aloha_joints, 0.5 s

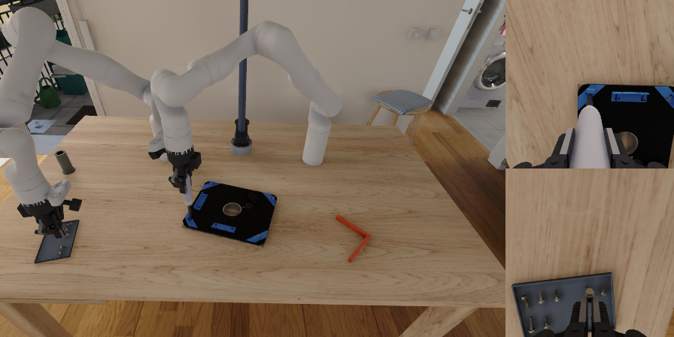R joints -44 48 -37 87 32 53 96, 557 -528 86, 4 1 -100, 99 16 5, 3. L joints 51 49 -1 53 1 79 52, 448 -158 192, 0 0 -100, -97 23 0, 30. Camera 1072 28 783, -77 2 -64, 0 100 4
[0.886, 0.852, -0.020, 0.920, 0.010, 1.373, 0.903, 0.35, -0.762, 0.846, -0.646, 1.518, 0.566, 0.931, 1.683, 0.03]

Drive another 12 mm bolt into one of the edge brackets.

[0.890, 0.857, -0.019, 0.931, 0.013, 1.358, 0.899, 0.00, -0.993, 0.862, -0.853, 1.707, 0.294, 0.890, 1.757, 0.00]
